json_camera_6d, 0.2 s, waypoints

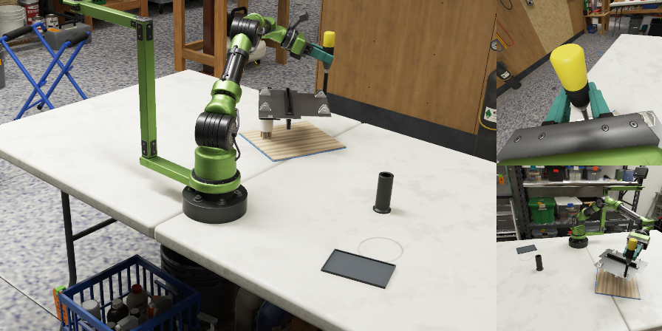R 253 -345 2138, 90 39 18, -1 42 -91, 35. Camera 1618, 3 -90 -43
{"arm": {"position": [0.253, -0.345, 2.138], "rotation": [0.428, -0.817, -0.386, -0.007, 0.424, -0.906], "gripper": 0.035}}

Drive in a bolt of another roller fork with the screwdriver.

{"arm": {"position": [0.251, -0.345, 2.138], "rotation": [0.426, -0.818, -0.386, -0.007, 0.424, -0.906], "gripper": 0.025}}
